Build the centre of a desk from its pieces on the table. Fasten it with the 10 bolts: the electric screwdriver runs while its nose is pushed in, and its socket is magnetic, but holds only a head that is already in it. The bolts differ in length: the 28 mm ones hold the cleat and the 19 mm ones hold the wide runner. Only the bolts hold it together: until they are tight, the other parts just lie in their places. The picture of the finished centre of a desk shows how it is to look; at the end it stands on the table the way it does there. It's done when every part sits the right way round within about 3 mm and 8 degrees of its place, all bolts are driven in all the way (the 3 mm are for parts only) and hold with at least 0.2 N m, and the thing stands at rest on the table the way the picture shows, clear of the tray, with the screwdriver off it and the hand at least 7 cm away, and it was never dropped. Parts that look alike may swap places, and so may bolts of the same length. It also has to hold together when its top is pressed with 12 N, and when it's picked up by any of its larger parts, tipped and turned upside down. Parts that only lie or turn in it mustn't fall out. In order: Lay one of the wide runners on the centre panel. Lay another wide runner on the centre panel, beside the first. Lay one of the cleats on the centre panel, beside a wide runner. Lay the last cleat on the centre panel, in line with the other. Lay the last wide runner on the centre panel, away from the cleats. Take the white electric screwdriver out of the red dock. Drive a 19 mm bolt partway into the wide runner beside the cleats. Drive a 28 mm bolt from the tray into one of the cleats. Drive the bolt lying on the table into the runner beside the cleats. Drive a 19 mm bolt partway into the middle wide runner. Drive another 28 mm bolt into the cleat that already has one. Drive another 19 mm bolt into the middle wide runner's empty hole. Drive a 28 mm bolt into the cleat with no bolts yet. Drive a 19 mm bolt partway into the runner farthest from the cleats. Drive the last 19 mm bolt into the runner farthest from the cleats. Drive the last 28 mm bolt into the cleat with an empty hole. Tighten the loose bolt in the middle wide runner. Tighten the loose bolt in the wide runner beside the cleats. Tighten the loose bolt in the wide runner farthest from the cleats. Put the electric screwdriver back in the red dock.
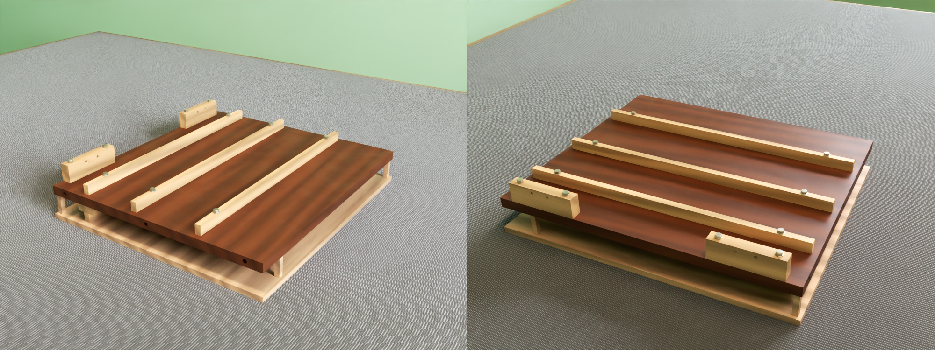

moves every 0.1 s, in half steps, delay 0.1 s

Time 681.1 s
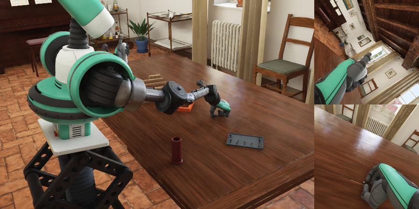C524 R565679599488597522591502541002t517534606i518559607m506543574r490540566l478539560e505611509 L454609715591475534537510408000t569406579i521464579m505470568r489472565l473466570e369587626

hold
hold
hold
hold
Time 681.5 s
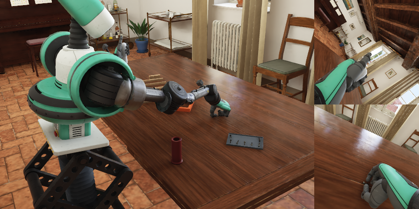C524 R565679599488597521591503541002t517534606i518559608m506543574r490540566l478539560e505611509 L454609715591475534537510408000t569406579i521464579m505470568r489472564l473466570e369587626

hold
hold
hold
Ri500501500
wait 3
Ri500500501
R499502502
R499504502
R499506502
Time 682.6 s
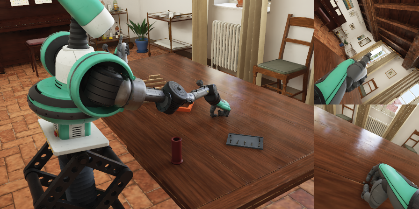C524 R565679599488597521591503541002t517534606i518560608m506543574r490540566l478539560e505611509 L454609715591475534537510408000t569406579i521464579m505470568r489472564l473466570e369587626

hold
R497508501
Rt501505498i501495498m500500499r500501499l500500499 L499514502
Rt502511495i502490495m500500497r500500497l501500497
Rt502515492i503486492
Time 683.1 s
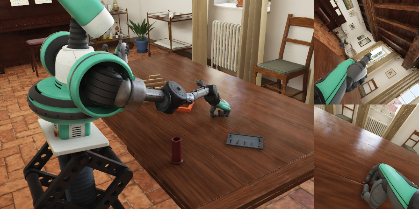C524 R565679599488597522591502541000t518535606i519559607m506543574r490540566l478539559e505611509 L454609715591475534537510408000t569406579i521464579m505470568r489472564l473466570e369587626

R500504500t501510495i501491496m500500497r500500497l501501497
R500506500t501511494i502490494m500500497r500500497l501500497
Rt501510494i502490494m500500497r500500497l500500498
Rt501508495i502492495m500500497r500500497l500500498
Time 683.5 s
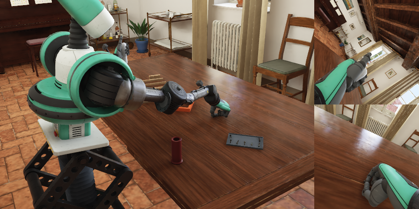C524 R565679599488597522591502541000t518541604i519554606m507543570r491540562l479540555e505611510 L454609715591475534537510408000t569406579i521464579m505470568r489472565l473466570e369587626

Rt501510494i502490494m500500497r500500497l500500498
R499508502t501511493i501489493m500500497l500501498
Rt501513493i501487493m500500497r499501498l500501498
hold
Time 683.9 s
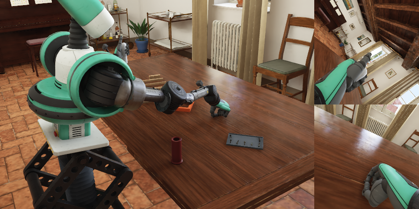C524 R565679600488597522591502541000t518541604i519554606m507543566r491540559l479540553e505611510 L454609715591475534537510408000t569406579i521464579m505470568r489472565l473466570e369587626

Rm500501498r500501499l500501499
Rt502513492i503487492r500501499
Rm500501499l500501499
Rr500501499
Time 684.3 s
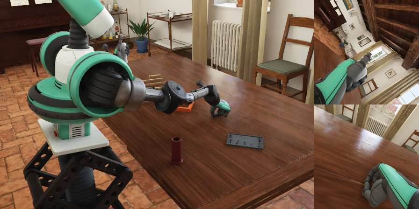C524 R565679600488597522591502541000t518541605i519553606m507544563r490541557l479541551e505611510 L454609715591475534537510408000t569406579i521464579m505470568r489472565l473466570e369587626

Rr500501499
Rr500501499e482514508
Rr499501499
hold
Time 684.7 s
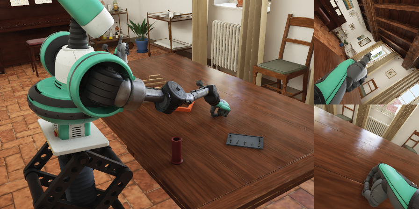C524 R565679600488597522591502541000t518540605i519553606m507545563r490542556l478542551e504612510 L454609715591475534537510408000t569406579i521464579m505470568r489472564l473466570e369587626

Ri503487491
hold
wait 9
R501506498 L499510502
R501498498 L501504503
